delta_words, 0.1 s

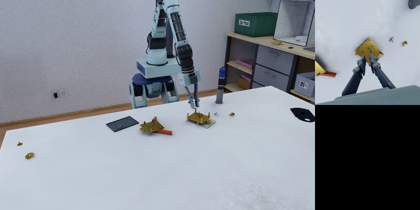R 190 564 1191, 22 97 -6, 90 -18 40, 15. Base. Camera 663, 0 43 90, 100 1 0

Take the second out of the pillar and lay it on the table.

R right 22 down 7 away 11 tipaway 1 cw 2 tipleft 6 close 1 B500500500
